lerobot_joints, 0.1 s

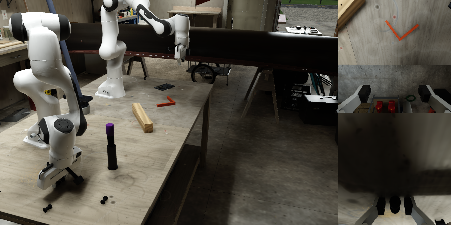R joints -39 22 -9 146 -15 24 -205, 315 -666 777, -26 4 -97, -15 -99 0, 31. L joints 4 -4 4 127 0 58 8, 570 283 1072, 0 0 -100, 0 100 0, 80. Camera 1007 -1459 1511, -26 88 -40, 96 29 2
{"right_j1.pos": -39.1, "right_j2.pos": 22.1, "right_j3.pos": -8.8, "right_j4.pos": 146.1, "right_j5.pos": -14.9, "right_j6.pos": 24.5, "right_j7.pos": -204.8, "right_grip.pos": 39, "left_j1.pos": 4.2, "left_j2.pos": -4.4, "left_j3.pos": 4.3, "left_j4.pos": 126.8, "left_j5.pos": 0.4, "left_j6.pos": 57.6, "left_j7.pos": 8.3, "left_grip.pos": 100}

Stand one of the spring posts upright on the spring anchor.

{"right_j1.pos": -39.1, "right_j2.pos": 22.2, "right_j3.pos": -8.8, "right_j4.pos": 146.2, "right_j5.pos": -14.9, "right_j6.pos": 24.4, "right_j7.pos": -204.8, "right_grip.pos": 0, "left_j1.pos": 4.2, "left_j2.pos": -4.4, "left_j3.pos": 4.3, "left_j4.pos": 126.8, "left_j5.pos": 0.4, "left_j6.pos": 57.6, "left_j7.pos": 8.3, "left_grip.pos": 100}
